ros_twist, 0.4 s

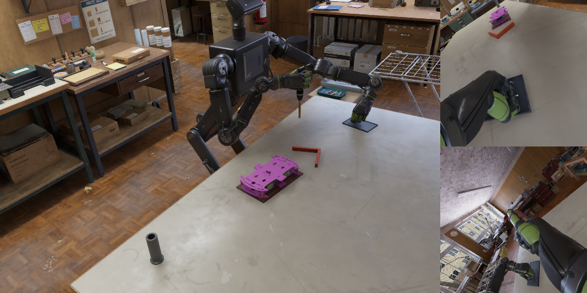R 404 14 1117, 26 97 4, 96 -26 7, 0, tips 67 95 80, 21 43 75, 5 41 74, -11 39 73, -28 41 73. L 516 300 757, -21 -1 -98, -3 100 0, 0, tips 19 -41 102, 20 -54 103, 6 -43 70, -10 -41 63, -21 -39 57. Base. Camera 1197 -1470 1759, -59 62 -52, 76 64 -9

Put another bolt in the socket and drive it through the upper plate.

right_twist: {linear: {x: 0.001, y: 0.001, z: 0.000}, angular: {x: 0.00, y: 0.00, z: 0.00}}
right_gripper: {position: 0.000}
right_thumb: {thumb_x: 0.000, thumb_y: 0.000, thumb_z: 0.000}
right_index: {index_x: 0.000, index_y: 0.000, index_z: 0.000}
right_middle: {middle_x: 0.000, middle_y: 0.000, middle_z: 0.000}
right_ring: {ring_x: 0.000, ring_y: 0.000, ring_z: 0.000}
right_little: {little_x: 0.000, little_y: 0.000, little_z: 0.000}
left_twist: {linear: {x: 0.003, y: 0.001, z: 0.035}, angular: {x: 0.00, y: 0.00, z: 0.00}}
left_gripper: {position: 0.005}
left_thumb: {thumb_x: -0.007, thumb_y: 0.037, thumb_z: 0.020}
left_index: {index_x: -0.008, index_y: -0.035, index_z: 0.021}
left_middle: {middle_x: 0.001, middle_y: 0.000, middle_z: 0.013}
left_ring: {ring_x: 0.000, ring_y: -0.003, ring_z: 0.009}
left_little: {little_x: -0.002, little_y: 0.000, little_z: 0.009}
cmd_vel: {linear: {x: 0.000, y: 0.000}, angular: {z: 0.000}}
